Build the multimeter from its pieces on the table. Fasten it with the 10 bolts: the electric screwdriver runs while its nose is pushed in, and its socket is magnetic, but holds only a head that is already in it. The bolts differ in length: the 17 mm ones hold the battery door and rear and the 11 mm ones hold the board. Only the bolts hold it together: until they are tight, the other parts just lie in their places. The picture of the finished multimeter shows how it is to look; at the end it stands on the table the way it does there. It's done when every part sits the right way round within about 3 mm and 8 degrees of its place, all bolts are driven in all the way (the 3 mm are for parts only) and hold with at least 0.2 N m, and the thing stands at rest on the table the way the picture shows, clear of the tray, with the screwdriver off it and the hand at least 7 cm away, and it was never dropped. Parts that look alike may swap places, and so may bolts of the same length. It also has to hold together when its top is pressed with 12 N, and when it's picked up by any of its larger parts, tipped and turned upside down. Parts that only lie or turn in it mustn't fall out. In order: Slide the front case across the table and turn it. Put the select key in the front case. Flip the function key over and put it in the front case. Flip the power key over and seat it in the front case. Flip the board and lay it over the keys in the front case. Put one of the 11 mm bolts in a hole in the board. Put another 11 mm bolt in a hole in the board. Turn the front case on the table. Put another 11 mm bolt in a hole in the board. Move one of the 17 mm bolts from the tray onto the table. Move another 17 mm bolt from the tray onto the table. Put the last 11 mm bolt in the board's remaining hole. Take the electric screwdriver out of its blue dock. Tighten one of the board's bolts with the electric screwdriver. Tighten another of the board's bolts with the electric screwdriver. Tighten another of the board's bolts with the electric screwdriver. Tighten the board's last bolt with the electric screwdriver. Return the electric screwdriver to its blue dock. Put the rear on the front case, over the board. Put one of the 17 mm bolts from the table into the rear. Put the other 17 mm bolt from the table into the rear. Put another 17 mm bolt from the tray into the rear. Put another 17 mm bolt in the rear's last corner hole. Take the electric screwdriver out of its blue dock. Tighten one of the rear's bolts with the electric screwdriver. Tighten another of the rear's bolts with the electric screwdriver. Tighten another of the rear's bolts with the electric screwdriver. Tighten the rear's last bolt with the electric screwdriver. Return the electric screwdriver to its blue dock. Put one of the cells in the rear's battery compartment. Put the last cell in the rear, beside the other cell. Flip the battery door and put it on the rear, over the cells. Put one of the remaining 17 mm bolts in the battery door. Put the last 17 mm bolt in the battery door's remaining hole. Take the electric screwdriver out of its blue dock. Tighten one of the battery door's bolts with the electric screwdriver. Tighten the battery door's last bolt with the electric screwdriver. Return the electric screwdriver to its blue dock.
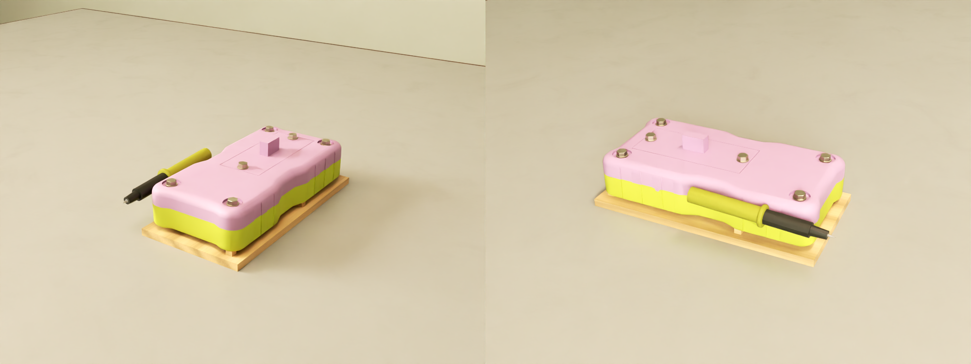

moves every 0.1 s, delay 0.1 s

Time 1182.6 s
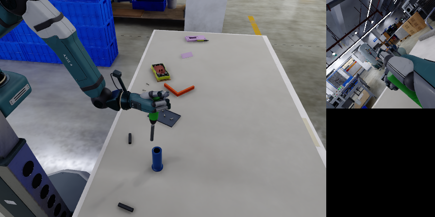C541 R505614399590499544544500410000t566595579i522547579m505546578e406539411

R496500556500490500500
R496500556500490500500
R495500556500490500500
R495499556500490500500i500499494
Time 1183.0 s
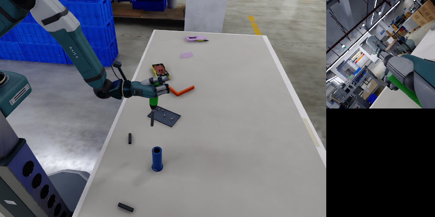C541 R504614424582499557557500418000t566595579i522547579m505546577e407538420

R495498555500490500500
R495499555500490500500
R494499555500490500500
R494499555500490500500
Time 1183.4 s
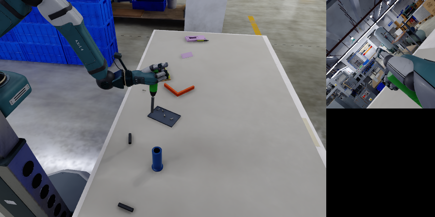C541 R502614444575498566566500425000t566595579i522547579m505546577e406538429

R495499555500490500500
R496499555500490500500
R496500555500490500500
R495500556500491500500
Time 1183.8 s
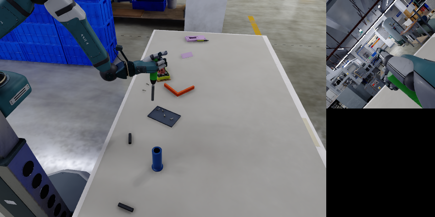C541 R500614469564497577577500436000t566595579i522547579m505546577e406540439

R494499556499491500500
R494499555499491500500
R494499555500491500500
R495499555500491500500
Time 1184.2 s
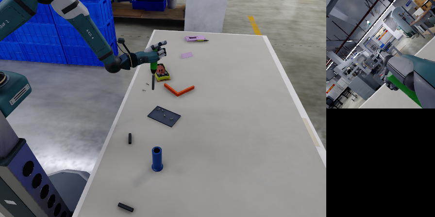C541 R498614490554497584584500446000t566595579i522547579m505546577e405542448

R495499555500492500500
R495499554500492500500
R495499554500492500500
R495499554500492500500
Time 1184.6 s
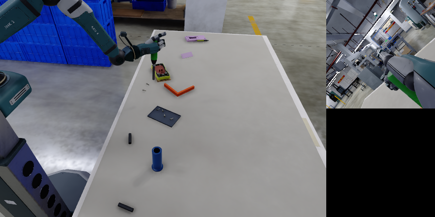C541 R496614515542495590591500457000t566595579i522546579m505546577e404547457

R495499554500493500500
R495499552499493500500
R496500547499494500500
R497500531500496500500
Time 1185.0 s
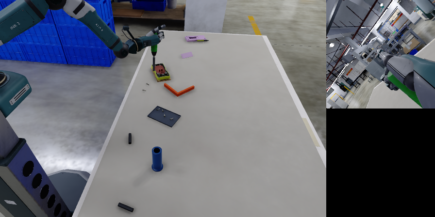C541 R494614535533494594594499466000t566595579i522546579m505546577e402553466

Ri500499494
R500499501499500501500
R500498499m500499494
R500499500499500500500
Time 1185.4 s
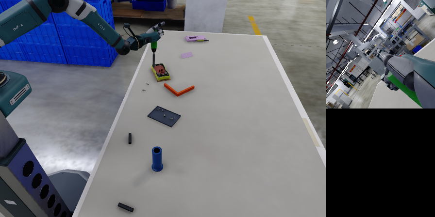C541 R493614546529494596596500471000t566595579i522546578m505546577e402556469

hold
B501500500
Ri500499494 B509500500
R499499500 B522500500
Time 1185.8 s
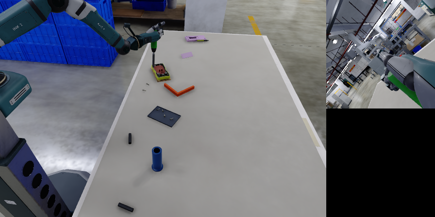C541 R493614546529495596596500471000t566595579i522546578m505545577e402556469

B537500500
B548500500
B557500500
B562500500
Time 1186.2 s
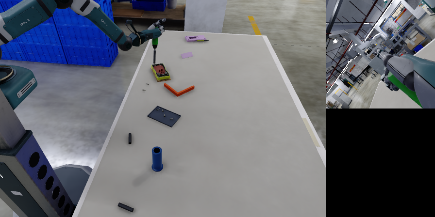C541 R494614556529495596596499471000t567595579i522546578m505545577e404555482

Rm501500494 B563500500
B559500500
B551500500
B540500500
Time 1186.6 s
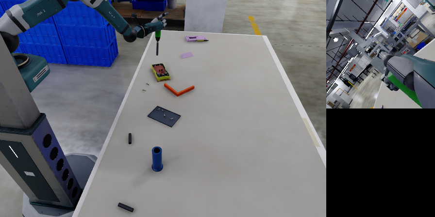C541 R499614585529495596596499471000t567595579i522546578m505545577e407556507

B526500500
B512500500
hold
hold
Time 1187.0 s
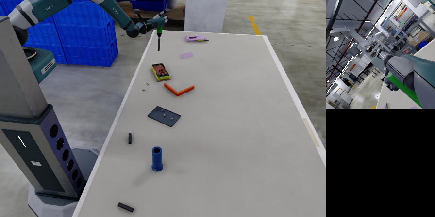C541 R501614597529495596596499471000t567595579i522546578m505545577e409556519

hold
hold
hold
hold
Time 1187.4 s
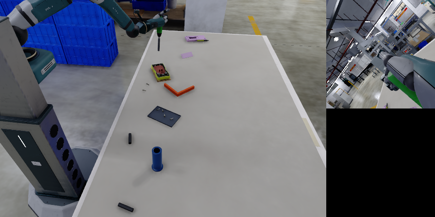C541 R501614596529495596596499471000t567595579i522546578m505545577e409555519

hold
hold
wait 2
R500503500
R499514500
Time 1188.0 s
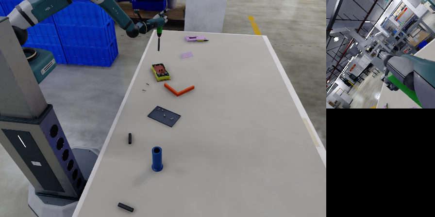C541 R501614596529495596596499471000t567595579i522546578m505545577e409556519

R498527500
R498537501
R498541500
R498536500
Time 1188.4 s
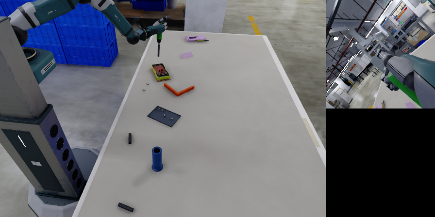C541 R500624596529495596596499471000t567595579i522546578m505545577e411563521

R499526500
R499513500
hold
hold
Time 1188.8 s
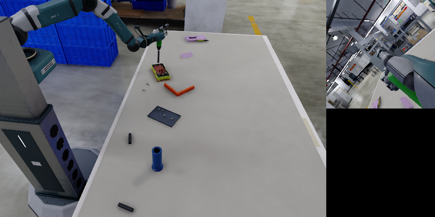C541 R500636597529495596596499471000t567595579i522545578m505545577e413572522

hold
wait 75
R500500499500500500500
R500503499501500498500
R500506498502500496500
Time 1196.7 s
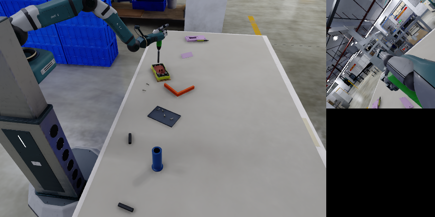C541 R500635596529494596596499471000t567595579i522545578m505545577e413572522

R500507498502500496500
R500505498502500497500
R500504499501500498500
R500503500
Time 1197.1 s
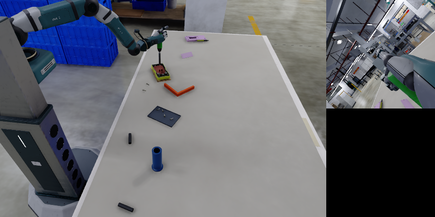C541 R500638596529489595596495471000t567595579i522545578m505545577e414577523

R499503500
R499503500
R500503500
R500504500
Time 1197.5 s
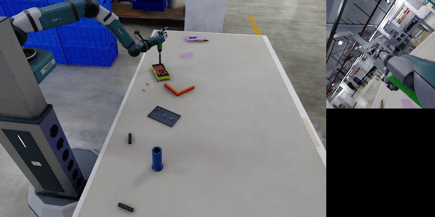C541 R500639596528489595596495471000t567594579i522545578m505545577e414579523

R500505500
R500505499
R500505499
R500506499
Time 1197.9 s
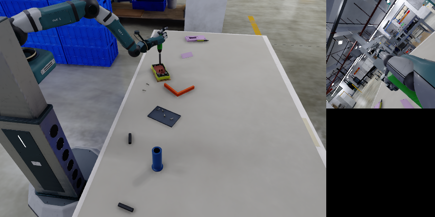C541 R500640596528489595595494471000t567594579i522546578m505545577e414580523

R500506500
R500506500
hold
R499506499
hold
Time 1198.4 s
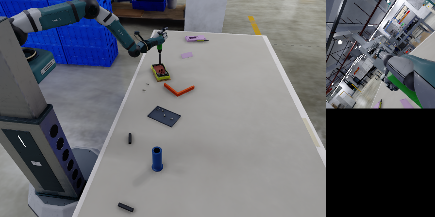C541 R500640596529490595595494471000t567594579i522546578m505545577e414580523

hold
hold
hold
hold
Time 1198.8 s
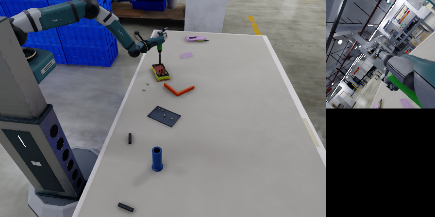C541 R500640596529490595595494471000t567594579i522546578m505545577e414580523

R497506501500500498500
R492506503499499495500
R488507505498499494500
R488507505498499494500
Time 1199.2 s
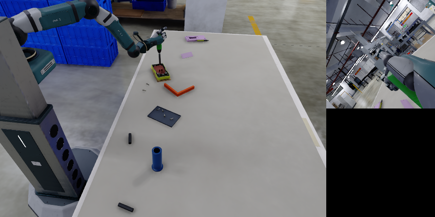C541 R498641597528490596595490471000t567594579i522546578m505545577e414581523

R494507505498499497500
R500507506497500500500
R506505506497500504500
R511505506497500507500
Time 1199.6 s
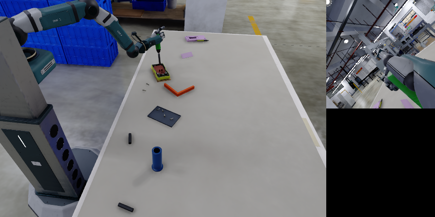C541 R496642599527494596595485473000t567594579i522545578m505545577e413582525

R515505503498501509500
R517505498500501510500
R516504492503502509500i501499494m500500494
R514503487506502507500
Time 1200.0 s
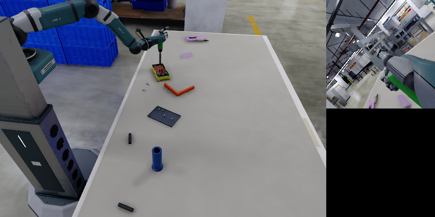C541 R502642600528499596596497472000t567594579i522545578m505544577e413580524

R509501484509502505500
R504501482510502502500i500499494
R498500482510501498500
R492501484509501495500
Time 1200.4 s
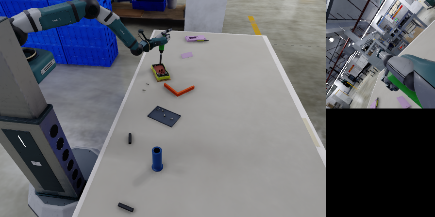C541 R505641594531490595595504470000t567594579i522545578m505544577e415580522

R487501488507500493500
R484502493504500492500
R484504500500500491500
R485505505497500491500
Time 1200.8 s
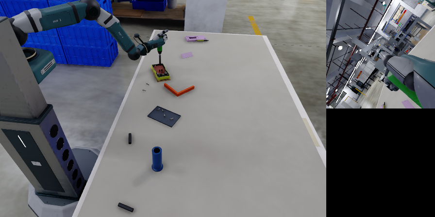C541 R499640591529480594595496470000t567594579i522545578m505544577e415582522

R487505510495499493500
R491506514493499495500
R499506513493500500500
R507505507496500504500
